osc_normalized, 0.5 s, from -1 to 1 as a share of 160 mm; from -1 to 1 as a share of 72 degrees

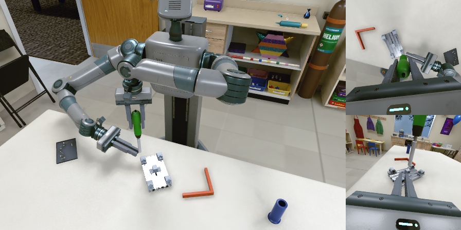R 498 -33 74, 3 97 -26, 100 -3 1, 10. L 514 1 263, 0 -1 -100, 43 -90 1, 36. Base. Camera 1135 378 889, -73 -27 -63, -35 94 1

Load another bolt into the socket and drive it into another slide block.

[0.126, 0.471, 0.040, -0.130, 0.004, 0.084, 0.85, 0.216, 0.622, -0.101, 0.000, 0.000, 0.000, 0.59, 0.000, 0.000, 0.000]
